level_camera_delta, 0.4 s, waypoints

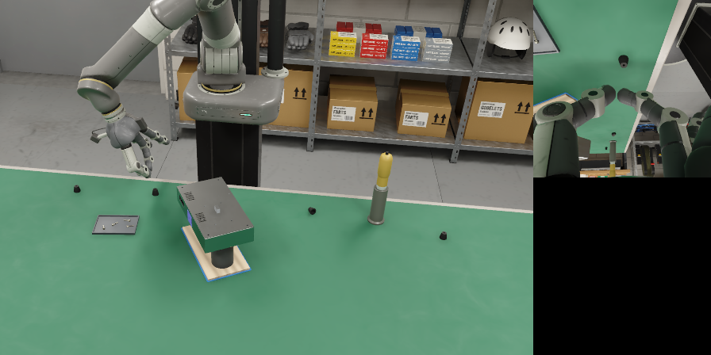R -311 934 1410, 40 92 0, 11 -5 99, 1, tips 0 -21 173, 30 120 161, 0 4 171, -30 116 164. Base. Camera 1031, 2 56 83, 100 -3 0

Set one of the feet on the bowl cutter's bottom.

R501549508503502491523t500496503i500504496m500519507r500509492 B500500500
